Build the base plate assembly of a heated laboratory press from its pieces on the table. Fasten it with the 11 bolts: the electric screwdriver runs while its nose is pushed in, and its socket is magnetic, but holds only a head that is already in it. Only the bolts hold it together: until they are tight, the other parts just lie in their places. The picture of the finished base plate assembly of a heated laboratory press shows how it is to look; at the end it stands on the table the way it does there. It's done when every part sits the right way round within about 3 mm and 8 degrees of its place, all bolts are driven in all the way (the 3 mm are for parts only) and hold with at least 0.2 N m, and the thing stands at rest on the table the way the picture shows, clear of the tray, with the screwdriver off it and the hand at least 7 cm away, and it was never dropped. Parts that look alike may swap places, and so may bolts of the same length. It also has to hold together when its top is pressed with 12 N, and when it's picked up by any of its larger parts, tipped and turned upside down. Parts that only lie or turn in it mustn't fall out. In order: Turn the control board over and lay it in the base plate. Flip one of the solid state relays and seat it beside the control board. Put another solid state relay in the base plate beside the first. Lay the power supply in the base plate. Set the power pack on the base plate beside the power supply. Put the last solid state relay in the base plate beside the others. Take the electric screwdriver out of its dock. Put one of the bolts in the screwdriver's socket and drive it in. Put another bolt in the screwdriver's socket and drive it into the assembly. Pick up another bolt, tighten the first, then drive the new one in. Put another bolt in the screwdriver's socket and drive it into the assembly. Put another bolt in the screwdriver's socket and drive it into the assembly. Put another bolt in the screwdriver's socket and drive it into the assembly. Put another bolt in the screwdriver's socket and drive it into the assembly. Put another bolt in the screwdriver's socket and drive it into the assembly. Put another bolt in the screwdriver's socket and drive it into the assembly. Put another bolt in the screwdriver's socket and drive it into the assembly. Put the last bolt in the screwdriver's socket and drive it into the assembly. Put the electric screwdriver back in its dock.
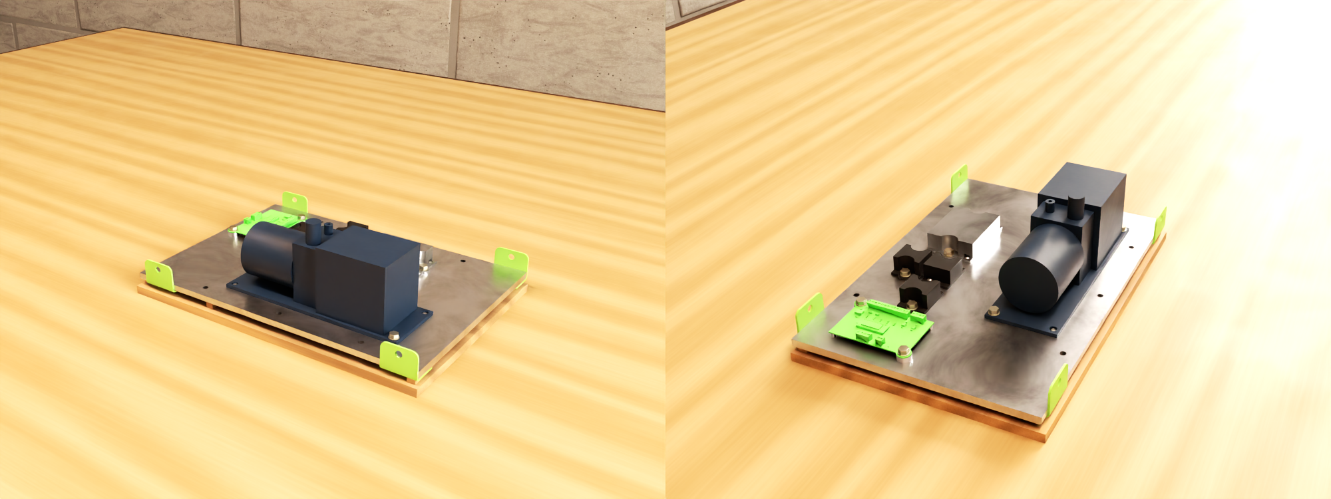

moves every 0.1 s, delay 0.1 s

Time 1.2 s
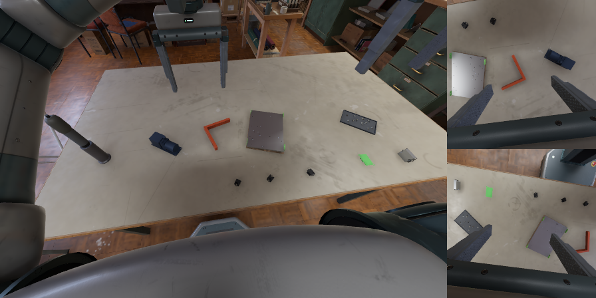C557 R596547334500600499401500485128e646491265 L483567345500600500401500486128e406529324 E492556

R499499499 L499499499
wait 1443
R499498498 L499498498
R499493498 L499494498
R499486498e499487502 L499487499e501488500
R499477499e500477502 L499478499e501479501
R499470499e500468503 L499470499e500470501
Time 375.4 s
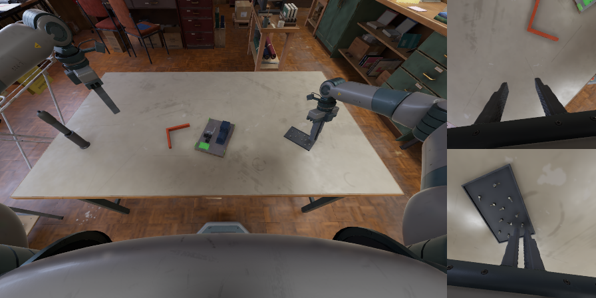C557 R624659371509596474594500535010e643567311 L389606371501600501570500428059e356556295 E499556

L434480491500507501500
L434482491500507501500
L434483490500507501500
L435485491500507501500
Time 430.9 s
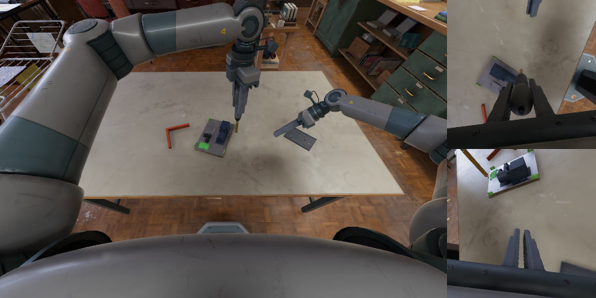C557 R570646367432573495545548575009e652575296 L517600361501600501541501409034e436541343 E499556

R522501500483512488500 L448497488
R522501500483512487500 L448497487499500500500
R521501500484513487500 L449497487
R522501499484513487500 L451500488
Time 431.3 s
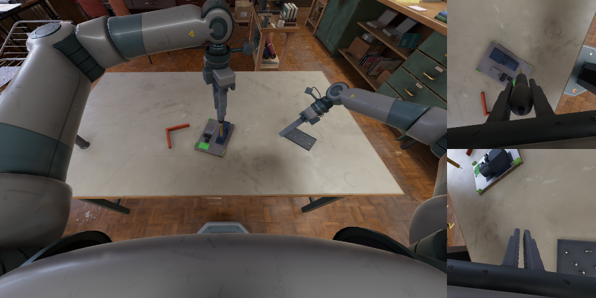C557 R578646367441580488562554557009e651571299 L500600358501600501541500409034e419542340 E499556

R522500499485514487500 L456504489499500501500
R523500499485514486500 L465513491
R523499500486514486500 L476521494
R522500500486514486500 L487527496
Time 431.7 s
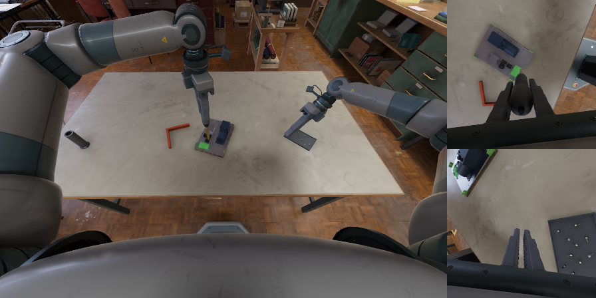C557 R586647368452586482578551536009e649568303 L487602355500600500541500409034e405544336 E499556

R521500500487514485500 L494529498
R521500500487514485500 L498529498
R521499500488515485500 L499527499
R521499499488515485500 L499521499
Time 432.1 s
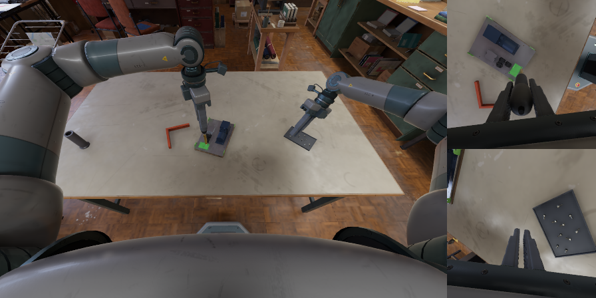C557 R593647368463589475590541514009e647565306 L484613354500600500541500409034e402550334 E499556

R521500499489515484500 L499514499
R522502499489515484500 L499508499
R522504499490515483500
R522507499490514483500e484496517 L499501499
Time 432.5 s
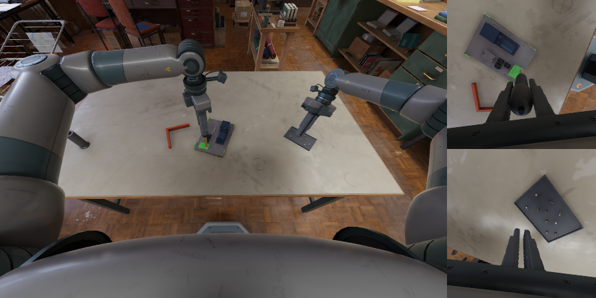C557 R601648368474591469597525493009e644563310 L484618354500600500541500409034e402554334 E499556

R521511498491514484500
R518517499493512485500
R515522499495510488500 L498499499
R509523499497506492500
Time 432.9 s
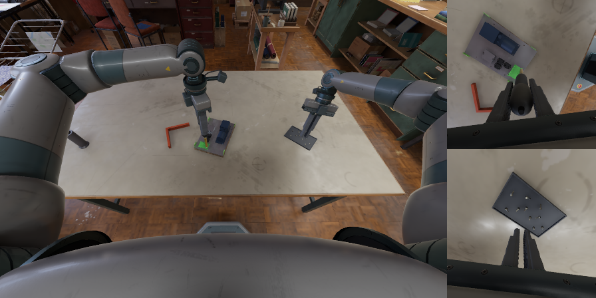C557 R608651368485592463597506476009e640561315 L484618354500600500541500409034e402554334 E499556

R505519499498503496500 L499500498
R502511499
hold
hold
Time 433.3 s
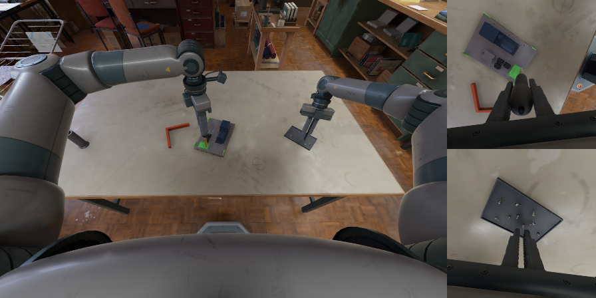C557 R610658368488591461596501472009e636564317 L484618354500600500541500409034e402554334 E499556

R499499498
hold
L499498499
hold
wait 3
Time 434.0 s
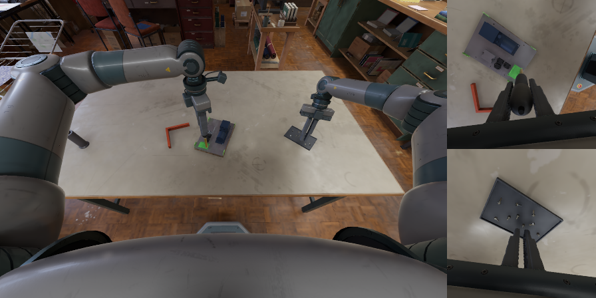C557 R610658368488591461596500472009e636565317 L484618354500600500541500409034e402554334 E499556

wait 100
R499499499
R499501498501501500500 L499499499
R498503497 L499500499
R499504497 L499501499
R499504499 L499501499
R499503499 L499502499
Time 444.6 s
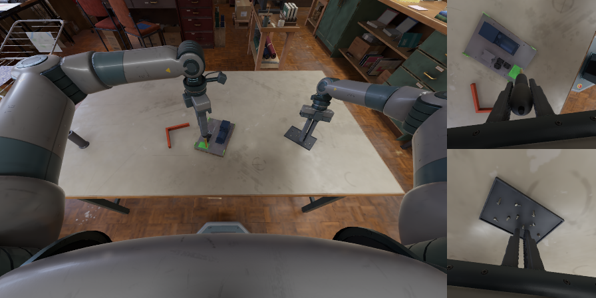C557 R609659367488591462596501471009e637565316 L484619354500600500541500409034e402554334 E499556

R499503499
R499502499
R499502499
R499498499
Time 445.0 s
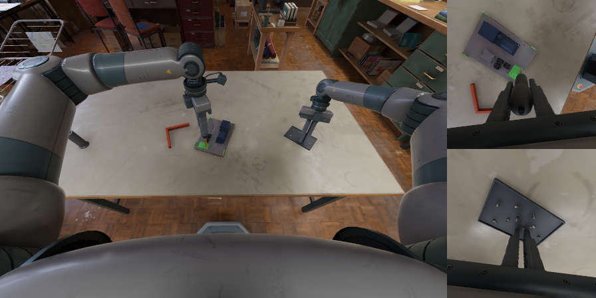C557 R609661367488591462596501471009e637566317 L484619354500600500541500409034e402555334 E499556

hold
hold
hold
hold
hold
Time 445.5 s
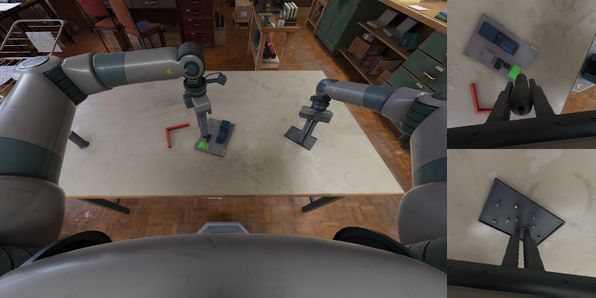C557 R609660367488592462596501471009e636566317 L484620354500600500541500409034e402555334 E499556

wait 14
R500499499 L499499499
R501499499500501499500 L499500499
L499501499
hold
R499499500500500500500 L500501498
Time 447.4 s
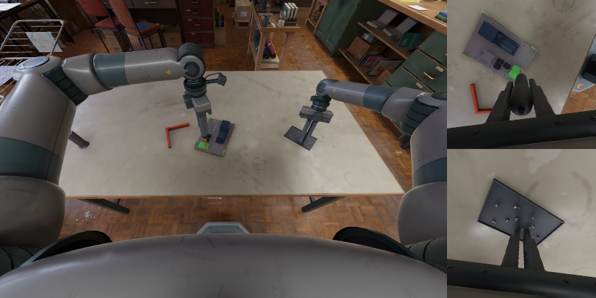C557 R610661368488592462595500470009e637566317 L484620354500600500541500409034e402555334 E499556

hold
R499500499500500500497 L500501499
L499501499
R499500499500500500497
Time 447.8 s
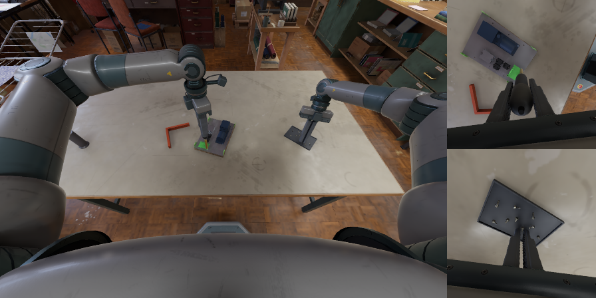C557 R610661368488591461595500470002e636566317 L484621354500600500541500409034e402556334 E499556

hold
hold
R500500498500500500509
hold
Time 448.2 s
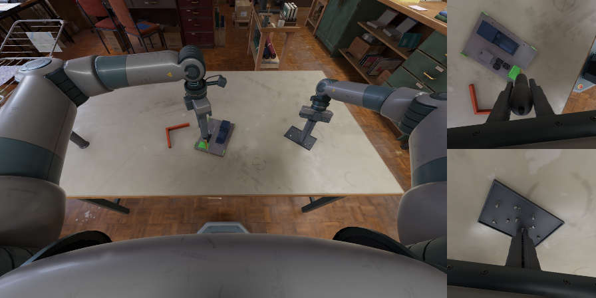C557 R610661368488591461596500470001e636566317 L484621354500600500541500409034e402556334 E499556

hold
hold
L500498499
hold
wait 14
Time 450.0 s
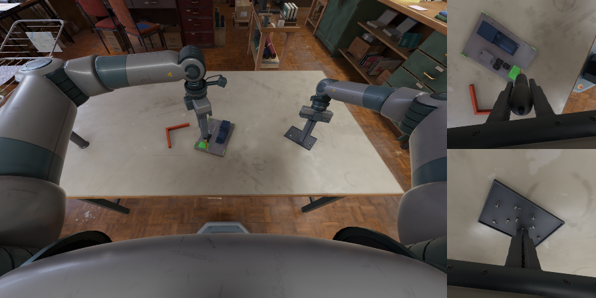C557 R610661368487591461596501470002e636566317 L485621354500600500541500409034e402556334 E499556

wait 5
L499499499
hold
L498499500
L499499500
L500499499
hold
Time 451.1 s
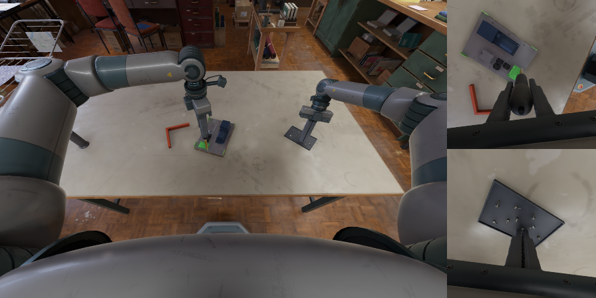C557 R610661368487591461596501470002e636566317 L484622354500600500541500409034e402556334 E499556

L500499499
hold
L499499499
hold
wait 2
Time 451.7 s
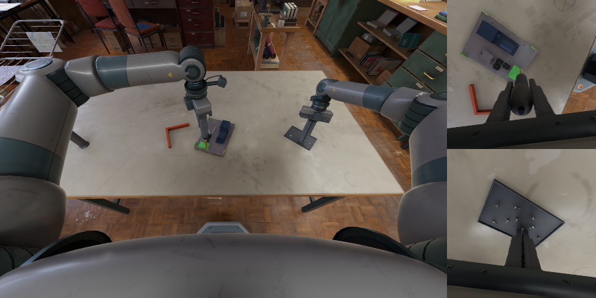C557 R610661368488591461596501470002e636566317 L484622354500600500541500409034e402556334 E499556

L499498499
hold
hold
hold
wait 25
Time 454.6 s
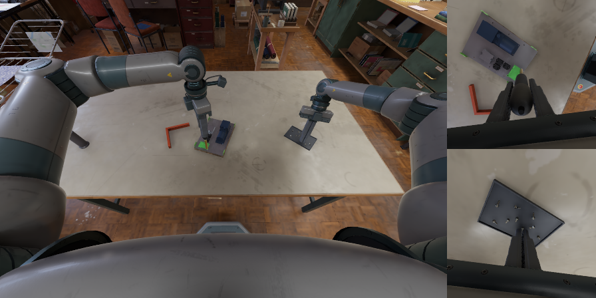C557 R610661368488591461596501470002e636566317 L484622354500600500541500409034e402556334 E499556

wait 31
L499499499
L499501499
L499502499
L499503499
hold
L499503499
L499503499
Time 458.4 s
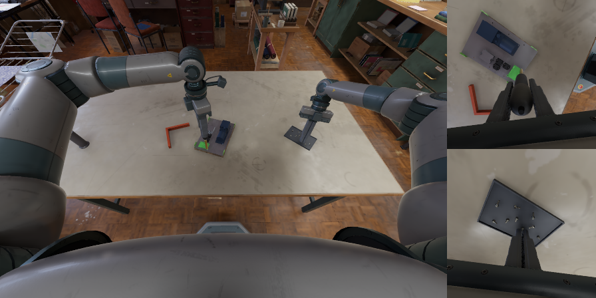C556 R610661368488591461596501470002e636566317 L484622354500600500541500409034e402557334 E499556

hold
hold
hold
hold
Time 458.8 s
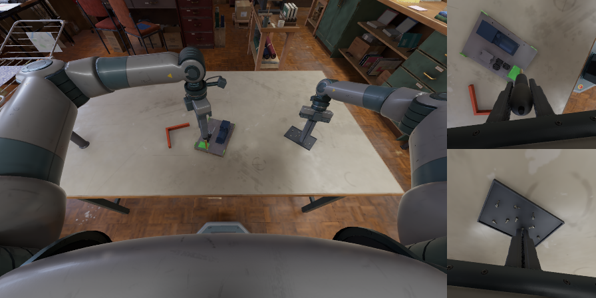C556 R610661368488591461596500470002e636566317 L484622355500600500541500409034e402557334 E499556

hold
hold
hold
hold
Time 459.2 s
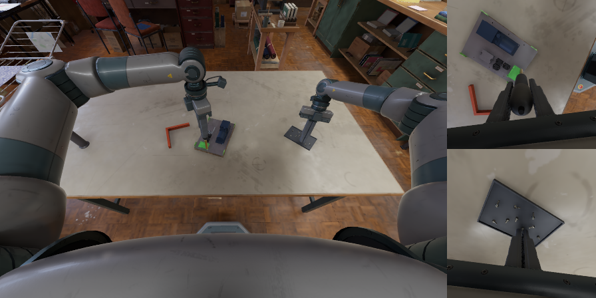C556 R610661368488591461596500470002e636566317 L484622355500600500541500409034e402557334 E499556

hold
hold
hold
hold
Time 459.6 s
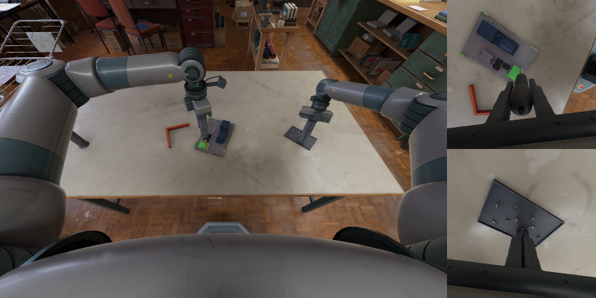C556 R610661368488591461596500470002e636566317 L484622355500600500541500409034e402557334 E499556

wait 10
L499500499
L499499499
hold
L499501499
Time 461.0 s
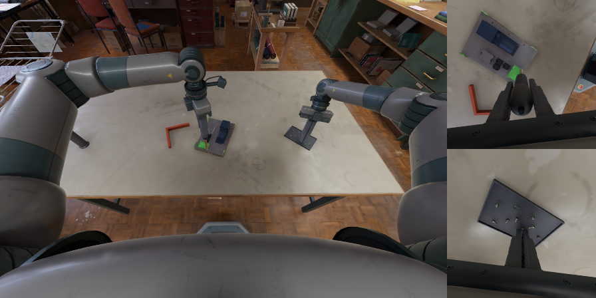C556 R610661368488591461596500470002e636566317 L484622355500600500541500409034e402557334 E499556

L499502499
L499503499
hold
hold
hold
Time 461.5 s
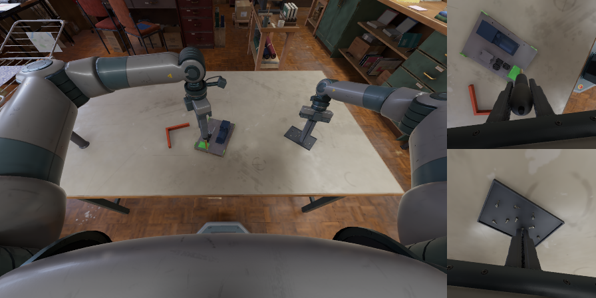C557 R610661368488591461596500470002e636566317 L484622355500600500541500409034e402557334 E499556

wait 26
R499495499500500500490 L499500499
R499487499 L499495499
R496477499502497502500 L499489499
R490470499504494506500 L499481498
R484469499506490510500 L499470498
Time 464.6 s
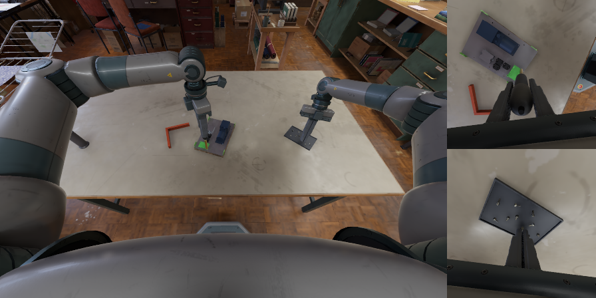C557 R609658368487591462596501471001e637564316 L484622354500600499541500409034e402556334 E499556

R480474499507487513500 L500462497
R477482499508485515500 L501457498
R475489499508485515500 L503454500
R474493499509485515500 L510457502500499500500
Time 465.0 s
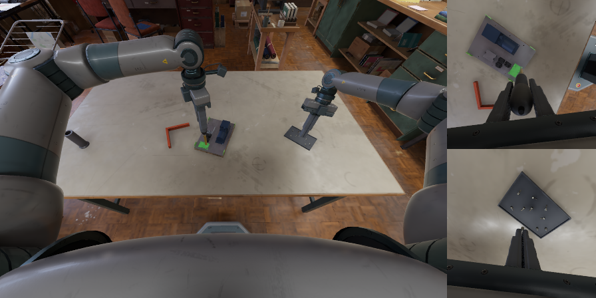C557 R604649368481592467598515485001e642561313 L484611354500600500541500409034e402550335 E499556

R474495499510485515500 L521464505500498500500
R474496499511485515500 L532473507500497500500
R475498499511485514500 L540483509500496500500
R476498499511485514500 L544490509501496500500
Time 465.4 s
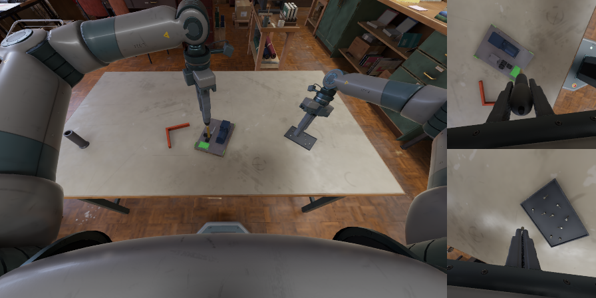C557 R597647368471592472595530503001e645562309 L489599355500600500542500409034e409543337 E499556

R476497499512485513500 L546494509501496500500
R476497498513485513500 L546495509501496499500
R475496497513485513500 L546494509501496499500
R475496498513485513500 L545494509501495499500
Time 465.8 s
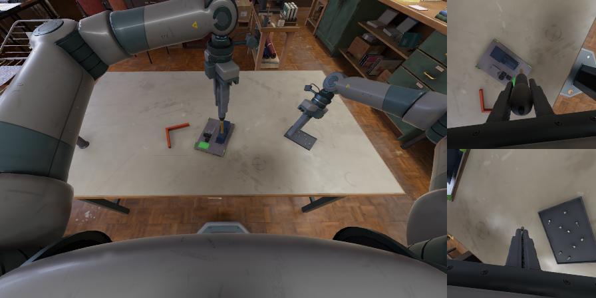C557 R587647368460589479586544527001e647565306 L506596359500600499547500411034e424540341 E499556

R474496498514486512500 L545494509501496500500
R475496499514486512500 L546494509500496500500
R475495498515486512500 L548494508500496499500
R475495498515486512500e503507495 L547494507501496499500
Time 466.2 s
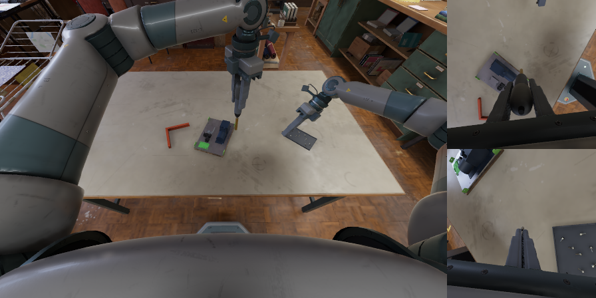C557 R579646367451586485572550548001e649568303 L521595363500600499551500414034e440539343 E499556

R476495498515486511500 L544495507501496499500
R476496499516487510500 L538496507501496500500
R476495499516487510500 L532496506
R475496499517487510500 L524496504501497499500
